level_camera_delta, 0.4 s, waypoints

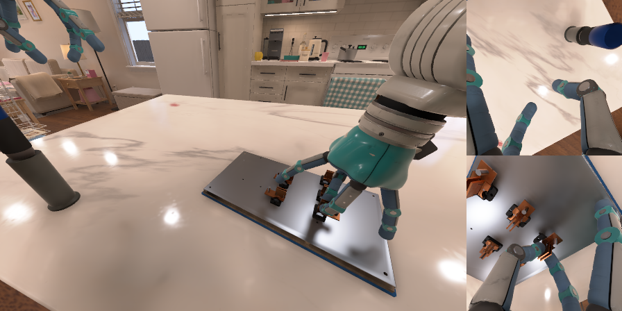R 150 202 164, -16 99 5, -53 -5 -85, 2, tips 0 -8 124, 80 0 120, 0 8 123, -79 0 120. L -297 5 311, 0 100 0, -25 0 -97, 32, tips 0 23 123, 96 0 108, 0 -23 123, -95 0 110. Base. Camera 254, 0 56 83, 100 0 0

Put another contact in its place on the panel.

R501507499501500498498t500507496i500500500m500490495r500500500 L500500500500500500501t500500500i500500500m500500500r499500499 B500500500
